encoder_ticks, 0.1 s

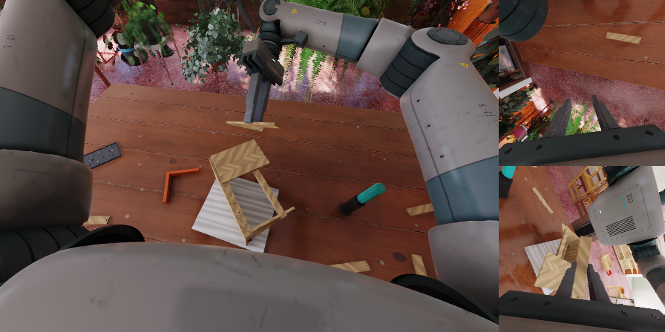R joints 94 8 -90 75 -32 106 21, 455 51 314, -83 8 -56, -43 55 72, 26. L joints 106 23 -91 62 104 -66 -127, 845 80 395, 40 -42 -82, -12 86 -50, 50. Torso joints 670. Base. Camera 126 11 620, 52 8 -85, 15 -99 0
3113,2139,1023,2896,1685,3249,2288,26,3254,2305,1014,2751,3234,1292,599,50,670,0,0,2048

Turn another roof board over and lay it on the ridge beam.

3134,2142,1049,3015,1555,3212,2173,0,3229,2242,970,2654,3239,1254,746,50,668,0,0,2048
